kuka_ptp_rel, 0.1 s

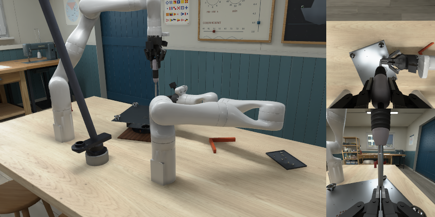R joints -45 98 -80 119 12 15 91, 431 -22 186, 0 100 -9, 100 0 0, 2. L joints 27 29 -28 60 13 95 -51, 431 -1 375, 0 1 -100, 0 -100 -1, 31. Camera -679 -907 599, 75 58 -31, 61 -79 -2

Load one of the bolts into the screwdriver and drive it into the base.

L: GRIP(21.3)
